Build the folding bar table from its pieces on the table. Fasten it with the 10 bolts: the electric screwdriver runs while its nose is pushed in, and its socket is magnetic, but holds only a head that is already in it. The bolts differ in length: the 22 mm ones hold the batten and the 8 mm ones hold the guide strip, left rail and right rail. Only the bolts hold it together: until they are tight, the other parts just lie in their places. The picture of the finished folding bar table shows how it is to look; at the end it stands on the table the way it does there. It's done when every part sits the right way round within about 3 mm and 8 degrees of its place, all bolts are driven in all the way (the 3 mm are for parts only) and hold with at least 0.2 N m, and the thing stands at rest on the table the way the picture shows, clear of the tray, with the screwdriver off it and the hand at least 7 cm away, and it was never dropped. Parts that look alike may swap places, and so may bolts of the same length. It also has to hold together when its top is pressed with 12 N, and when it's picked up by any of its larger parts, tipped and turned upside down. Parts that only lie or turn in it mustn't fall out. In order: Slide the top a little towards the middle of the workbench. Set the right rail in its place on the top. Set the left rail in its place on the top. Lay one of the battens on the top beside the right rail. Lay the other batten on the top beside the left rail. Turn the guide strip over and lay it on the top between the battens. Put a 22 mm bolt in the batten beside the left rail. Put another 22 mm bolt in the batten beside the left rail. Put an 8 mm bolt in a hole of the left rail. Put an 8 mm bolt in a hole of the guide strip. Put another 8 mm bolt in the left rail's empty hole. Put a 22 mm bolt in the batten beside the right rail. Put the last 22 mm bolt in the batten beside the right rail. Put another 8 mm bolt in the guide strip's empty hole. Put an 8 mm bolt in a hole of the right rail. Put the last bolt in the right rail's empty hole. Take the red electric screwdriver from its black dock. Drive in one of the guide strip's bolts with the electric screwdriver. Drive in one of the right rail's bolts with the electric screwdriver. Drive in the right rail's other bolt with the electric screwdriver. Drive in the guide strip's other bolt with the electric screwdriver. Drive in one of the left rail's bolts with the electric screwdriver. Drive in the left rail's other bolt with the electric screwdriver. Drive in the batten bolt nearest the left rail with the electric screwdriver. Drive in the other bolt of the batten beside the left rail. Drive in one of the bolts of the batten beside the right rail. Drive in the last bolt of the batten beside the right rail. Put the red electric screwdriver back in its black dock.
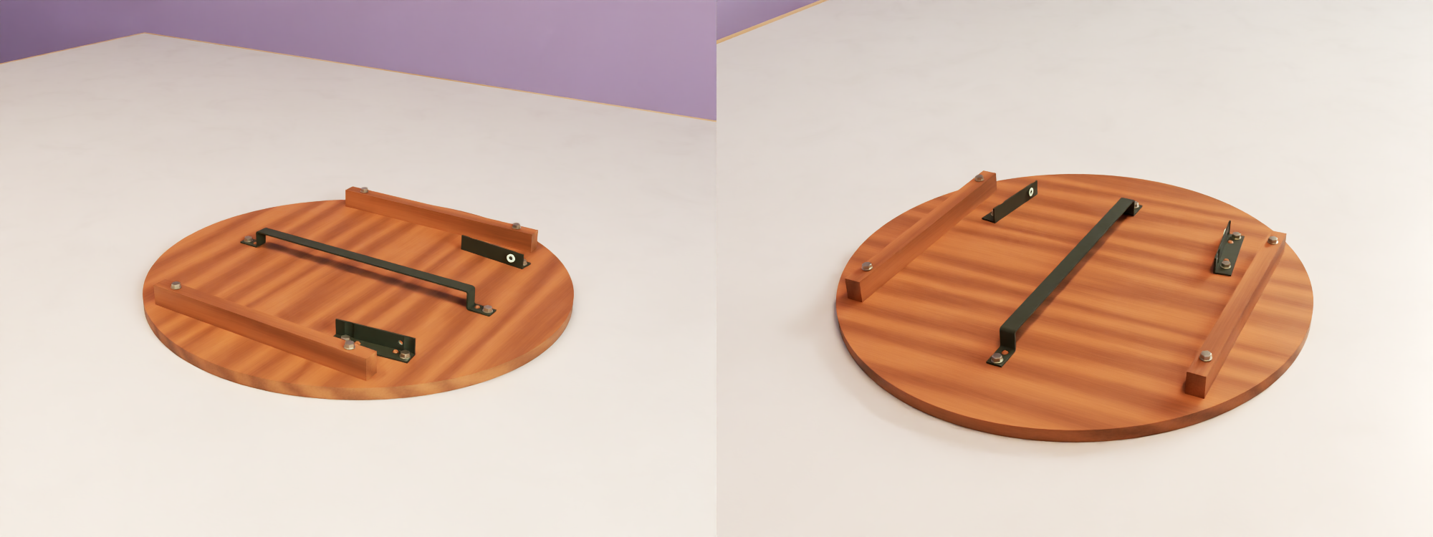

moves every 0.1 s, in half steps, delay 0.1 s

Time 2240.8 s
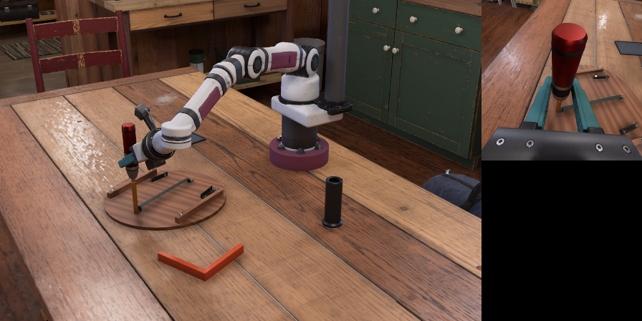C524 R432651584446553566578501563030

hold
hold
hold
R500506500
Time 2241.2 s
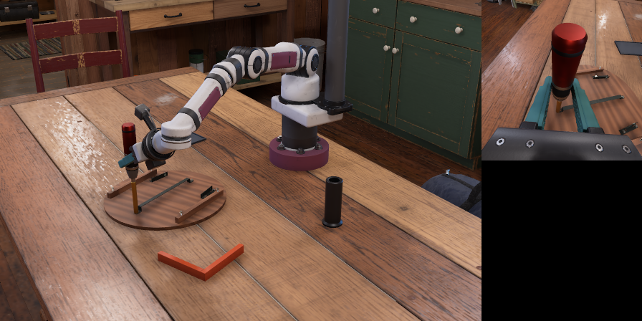C524 R432651584446553566578501563030

hold
hold
R500504502
hold
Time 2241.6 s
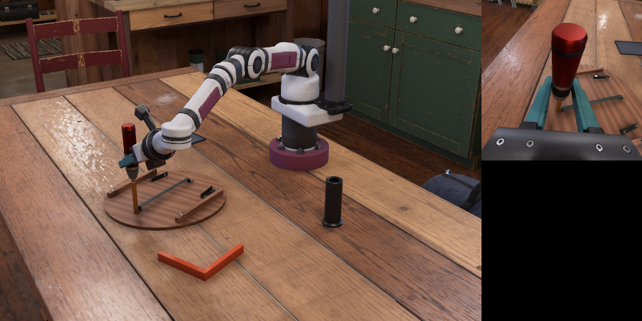C524 R432652584446553566578501563030

hold
hold
R502504500
R502506500
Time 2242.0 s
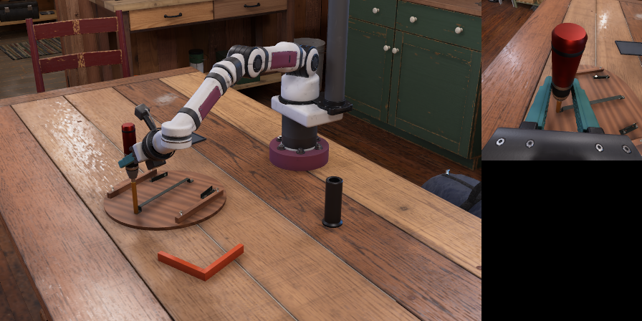C524 R432652584446553566578501563030

hold
hold
hold
hold
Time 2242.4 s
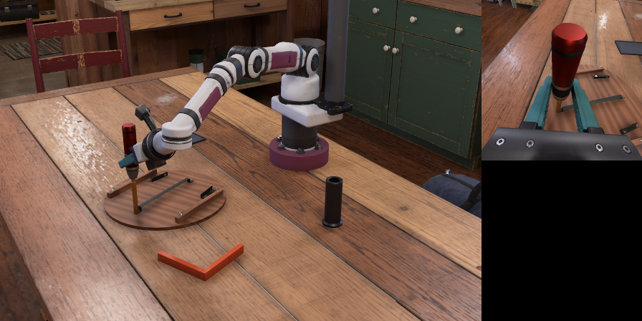C524 R432652584446552566578501563030

R500506500
hold
hold
hold
hold
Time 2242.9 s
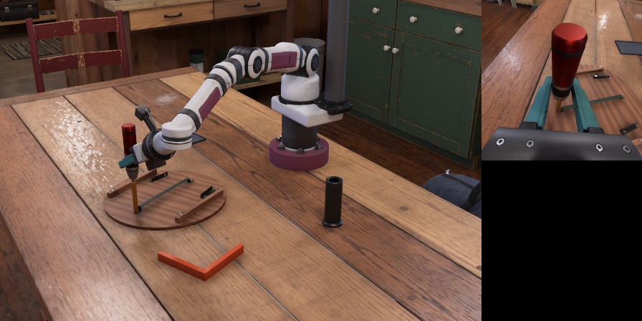C524 R432652584446552566578501563030

hold
hold
hold
hold
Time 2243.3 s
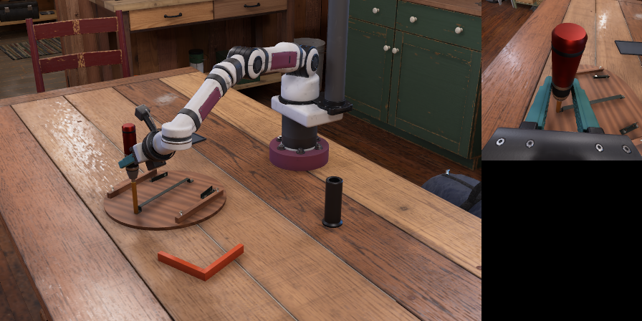C524 R432652584446552566578501563030

hold
hold
hold
hold
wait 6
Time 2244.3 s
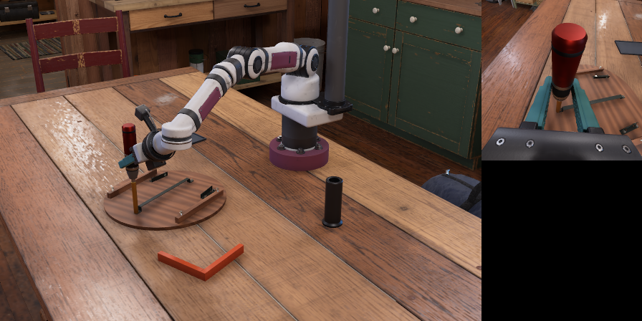C524 R432652584446552566578501563030

hold
hold
hold
hold
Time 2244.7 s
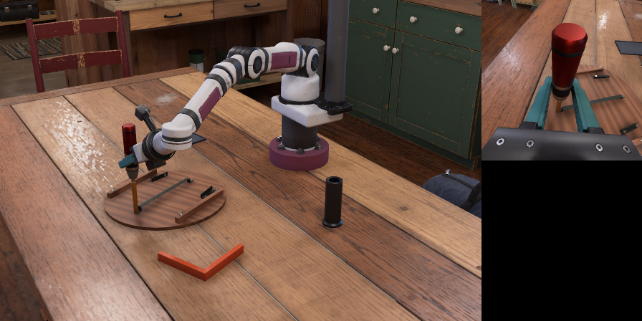C524 R432652584446552566578501563030

hold
hold
hold
hold
hold
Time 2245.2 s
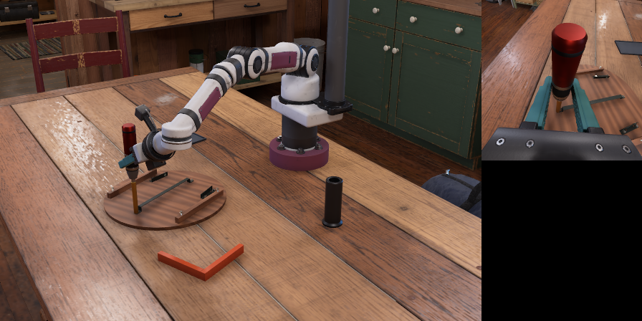C524 R432652584446552566578501563030

hold
hold
hold
hold
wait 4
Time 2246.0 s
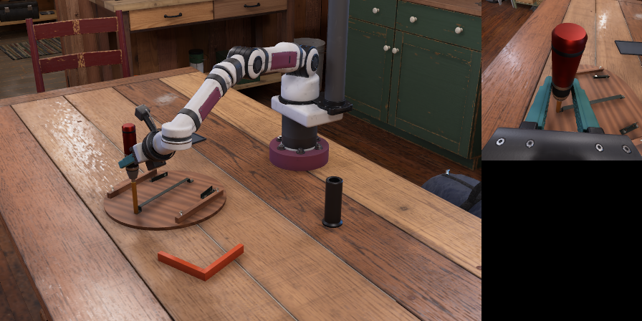C524 R432652584446552566578501563030

hold
hold
hold
hold
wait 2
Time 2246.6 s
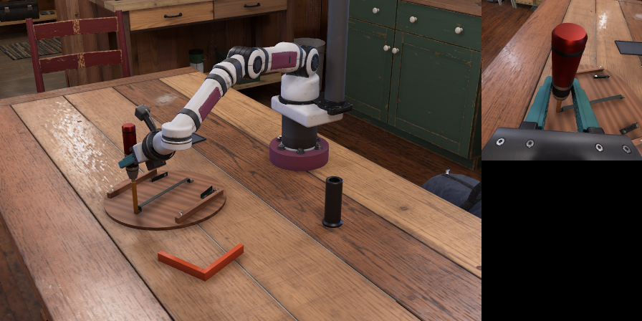C524 R432652584446552566578501563030

hold
hold
hold
hold
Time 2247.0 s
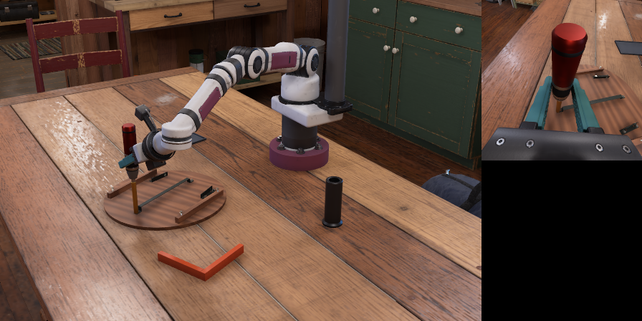C524 R432652584446552566578501563030

hold
hold
hold
hold
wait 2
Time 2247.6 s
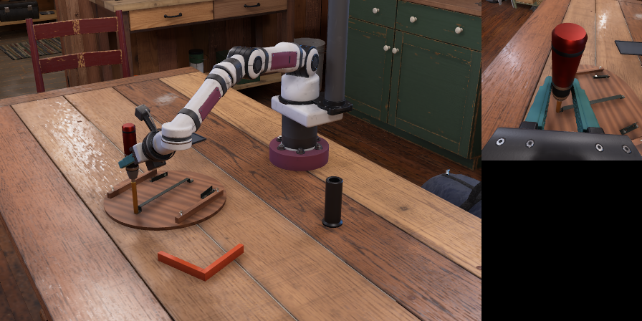C524 R432652584446552566578501563030

hold
hold
hold
hold
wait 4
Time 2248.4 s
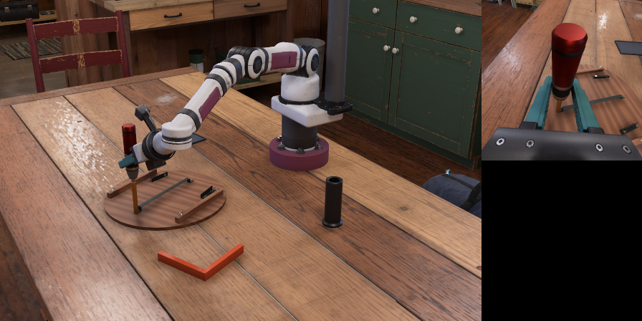C524 R432652584446552566578501563030

hold
hold
hold
hold
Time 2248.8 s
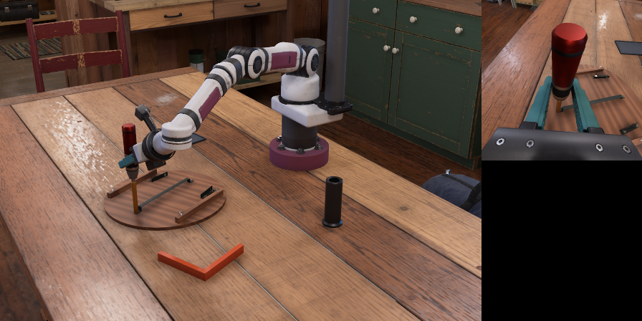C524 R432652584446552566578501563030

hold
hold
hold
hold
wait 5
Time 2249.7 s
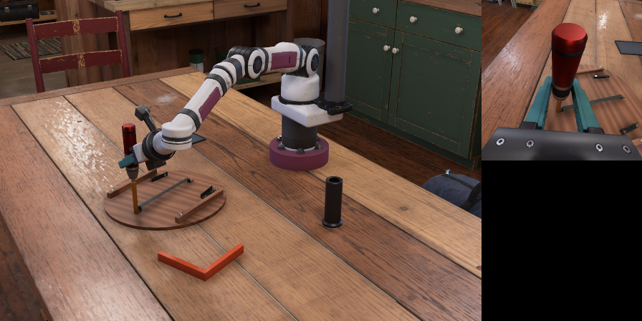C524 R432652584446552566578501563030

hold
hold
hold
hold
hold
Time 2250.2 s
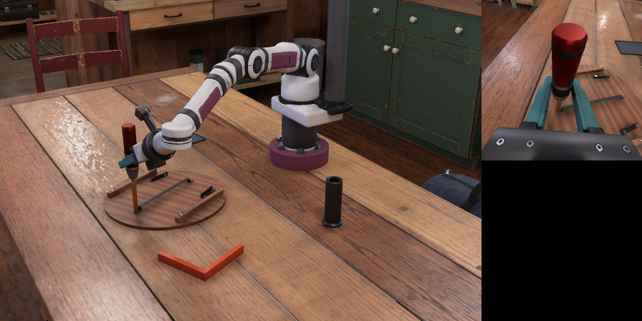C524 R432652584446552566578501563030

hold
hold
hold
hold
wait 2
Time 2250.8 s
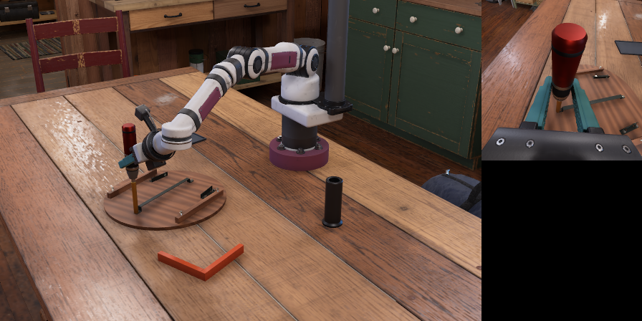C524 R432652584446552566578501563030

hold
hold
R500500500
R500496502
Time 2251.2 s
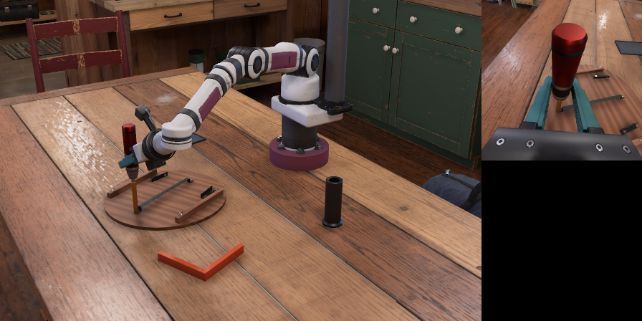C524 R432652584446552566578501563030

R495498505495500495500
R488500508492500488500
R482502511489500484500
R477504514487500481500
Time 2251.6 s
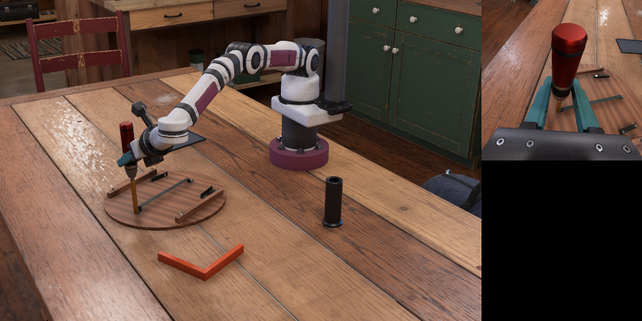C524 R431651585449557564578500563030

R475506516487500481500
R472506517485498481500
R474508518485498481500
R475508516487500481500
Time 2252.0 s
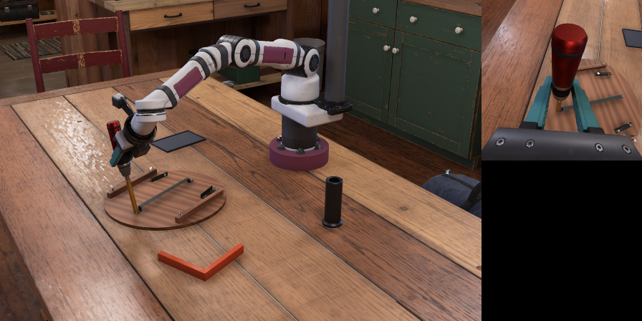C524 R426653588460572556577494563030

R479508514489500484500
R482506511492500488500
R488502508494500491500
R493496505495500495500
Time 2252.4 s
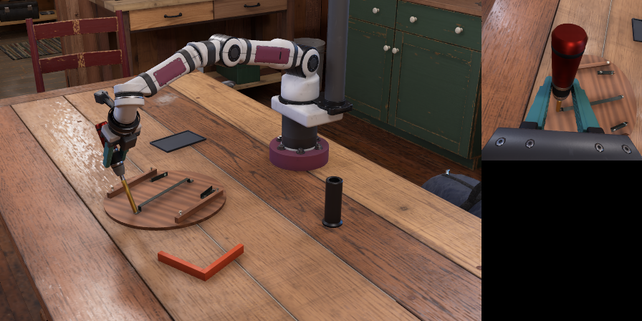C524 R421655592470582549576489564030

R496480501
R498462500
R502452502500502500500
R505454507496506497500
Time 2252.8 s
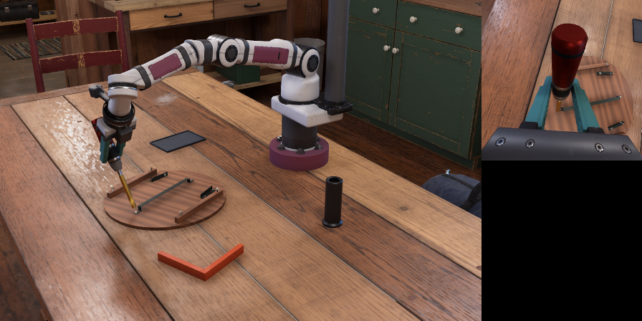C524 R420651592472584547576489564030

R513484519487522494500
R521520528478540488500
R529536532474552485500
R535538531472558485500
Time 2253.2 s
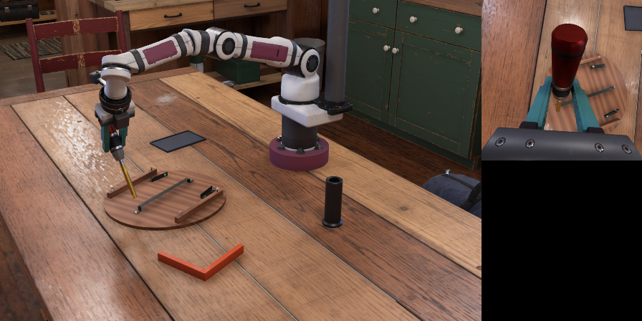C524 R423648596484589542585491552030

R538534527474560485500
R541528522477560484500
R542520518479562484500
R540514513481564482500
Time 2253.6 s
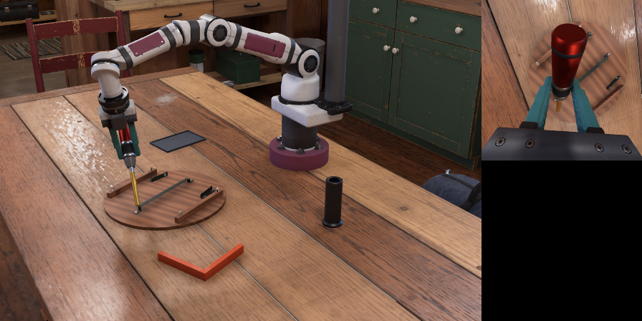C524 R431656601511596524598486511030

R541510509483564481500
R537504507485564481500
R534498504487566481500
R530494501487566479500
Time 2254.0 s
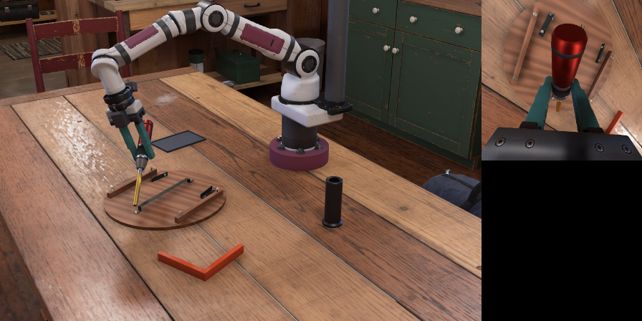C524 R440659603530595501590472466030

R526492501488566477500
R523488498490566476500
R519486497491566474500
R513484498491566474500
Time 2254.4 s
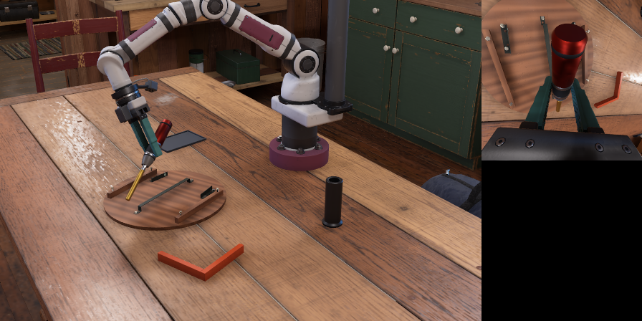C524 R446657603538589474556455430030

R508482499493566472500
R504480501493566470500
R499480504493564470500
R497478506494564468500
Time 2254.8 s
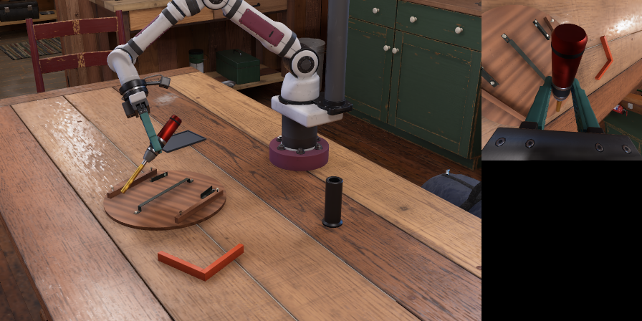C524 R448653603536578449504444417030

R493480507494564468500
R490482510492564468500
R487482514492564466500
R485482518492564464500
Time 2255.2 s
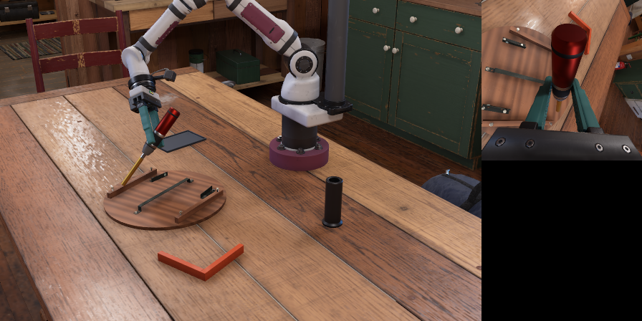C524 R446649604523568430451445432030

R482482523492564464500
R481484527490562464500
R482488531488562463500
R481490535488562463500
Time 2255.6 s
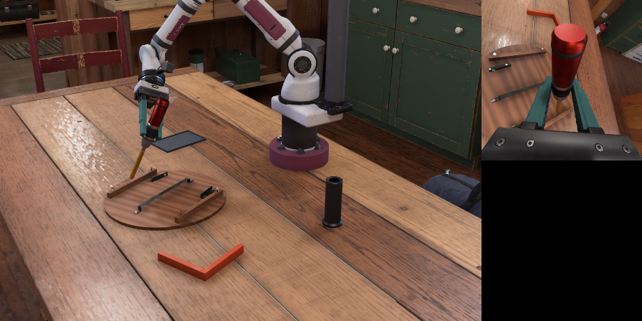C524 R442646609502559419413462470030

R483492538488560463500
R487494540488558463500
R489496537489548470500
R493498527492536478500
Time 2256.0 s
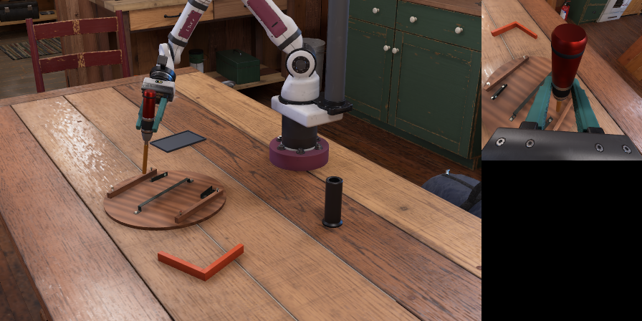C524 R438644617480554418402489517030

R497500516496520487500
hold
hold
hold
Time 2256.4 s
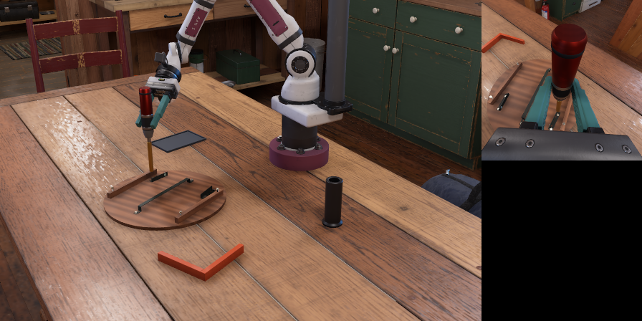C524 R437644621471553420406501534030

hold
R500498500
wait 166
R502502502
R503512507498502500500
R503518509500504500500
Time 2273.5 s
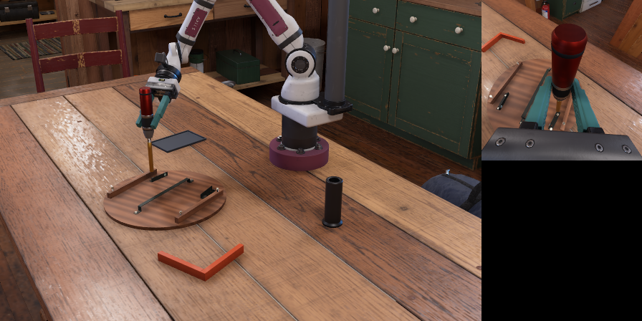C524 R437644622471553420406501534030

R501518506
R501514504
hold
R500500500
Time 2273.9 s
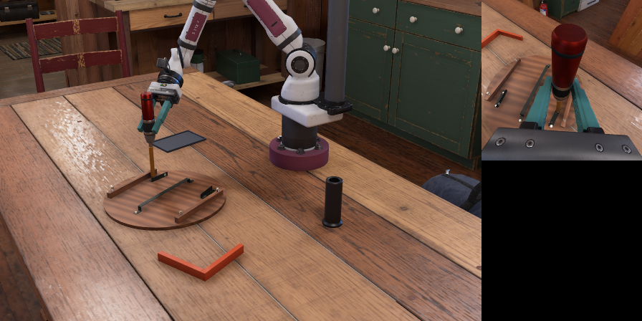C524 R437648623470553421407501536030

hold
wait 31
R498500500
hold
R500498500
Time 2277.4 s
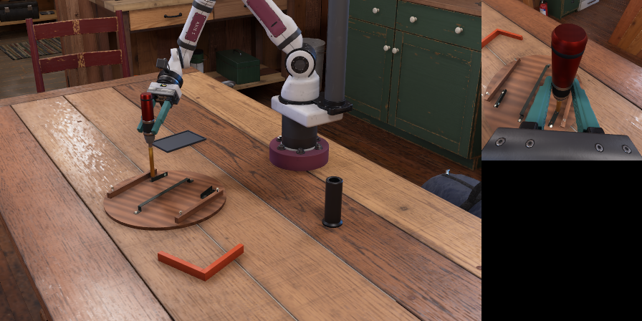C524 R437648623470553421407501536030

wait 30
R500500500
R500502500
R502504500
R502504500
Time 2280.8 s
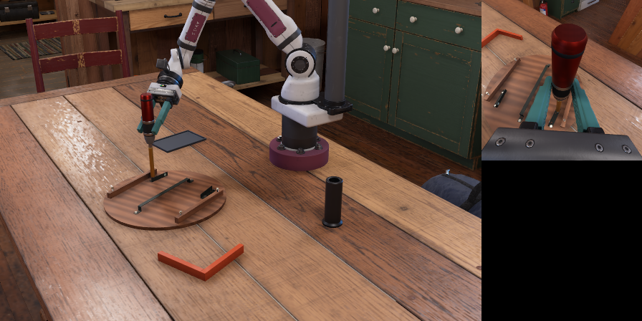C524 R437649623470553421407501536030

R500504500
R500504502
R500504502
R500504500
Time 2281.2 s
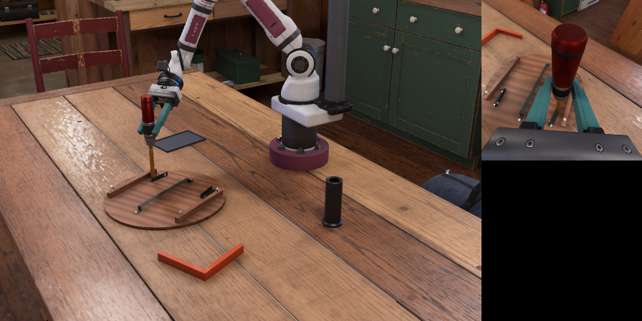C524 R437650623470553421407500536030

R500506498
R502508498
R502508498498500500500
R500510498
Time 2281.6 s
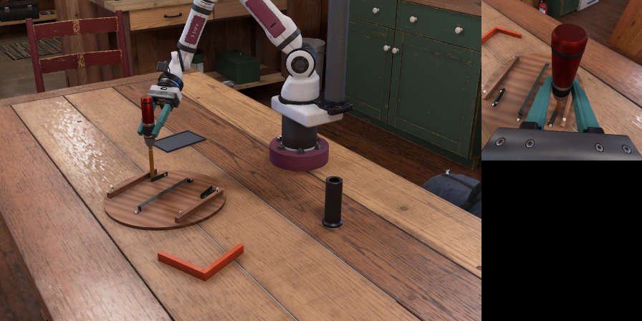C524 R437650623469553421407500536030

hold
R500508498
hold
hold
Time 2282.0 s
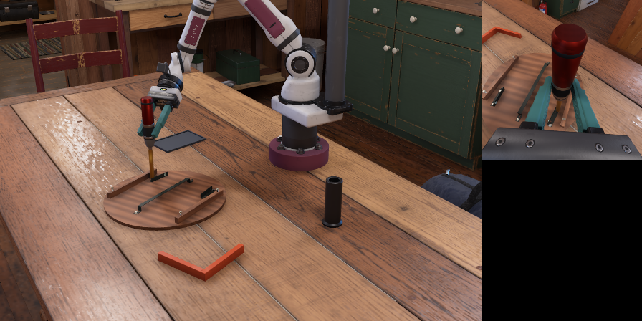C524 R437651623470553421407500536030

R501508496
hold
hold
hold
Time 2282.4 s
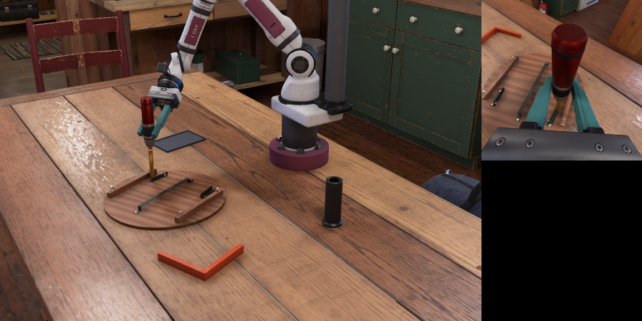C524 R437651623470553421407500536030

hold
hold
hold
hold
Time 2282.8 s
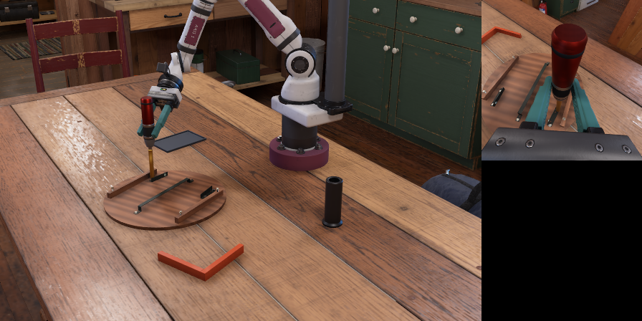C524 R437651623470553421407500536030

hold
hold
hold
hold
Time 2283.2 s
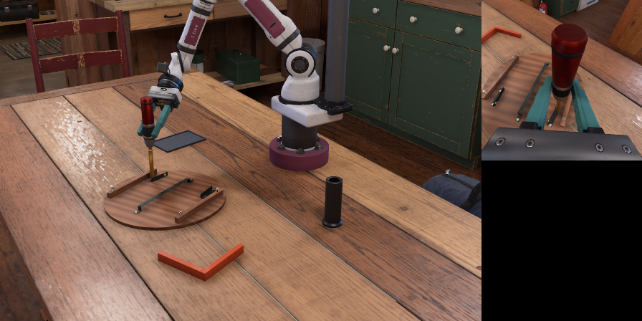C524 R437651623470553421407500536030

hold
hold
hold
hold
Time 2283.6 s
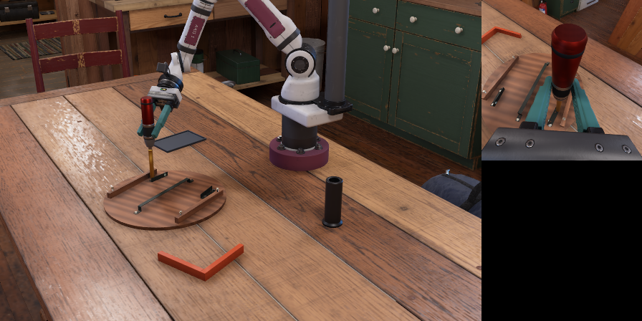C524 R437651623470553421407500536030

hold
hold
hold
hold
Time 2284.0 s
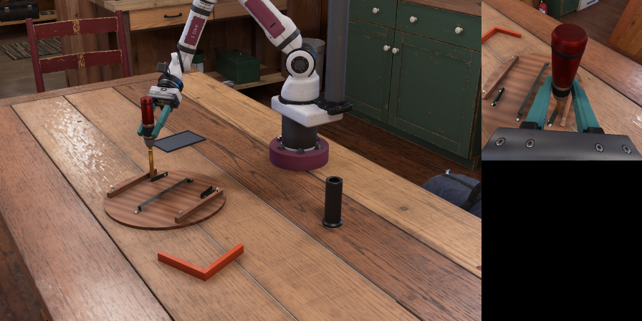C524 R437651623470553421407500536030

hold
hold
hold
hold
